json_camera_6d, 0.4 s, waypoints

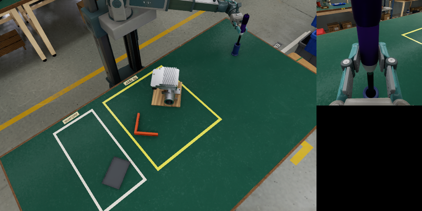R 517 -465 1447, 15 84 -53, -99 15 -5, 29. Base. Camera 1185, -5 -55 -84
{"arm": {"position": [0.517, -0.465, 1.447], "rotation": [-0.038, -0.530, -0.847, -0.988, 0.147, -0.047], "gripper": 0.029}, "base": [0.000, 0.000, 0.000]}

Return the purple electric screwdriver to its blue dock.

{"arm": {"position": [0.518, -0.449, 1.475], "rotation": [-0.047, -0.539, -0.841, -0.988, 0.151, -0.041], "gripper": 0.000}, "base": [0.000, 0.000, 0.000]}
